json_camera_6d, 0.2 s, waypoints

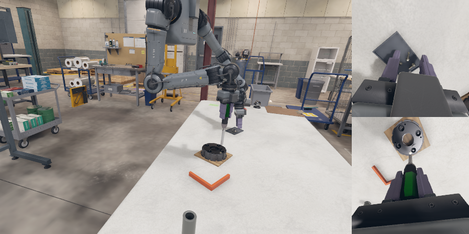R 238 -7 923, -4 94 34, 89 -13 44, 28. L 439 61 1338, 7 97 23, -12 24 -96, 44. Base. Camera 549, 4 -94 -34
{"right": {"position": [0.238, -0.007, 0.923], "rotation": [-0.461, -0.318, 0.829, 0.887, -0.127, 0.444], "gripper": 0.028}, "left": {"position": [0.439, 0.061, 1.338], "rotation": [0.990, -0.044, -0.131, -0.117, 0.236, -0.965], "gripper": 0.044}, "base": [0.000, 0.000, 0.000]}

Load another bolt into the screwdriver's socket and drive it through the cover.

{"right": {"position": [0.238, -0.008, 0.922], "rotation": [-0.460, -0.315, 0.830, 0.887, -0.125, 0.444], "gripper": 0.000}, "left": {"position": [0.440, 0.071, 1.342], "rotation": [0.989, -0.042, -0.140, -0.126, 0.233, -0.964], "gripper": 0.009}, "base": [0.000, 0.000, 0.000]}
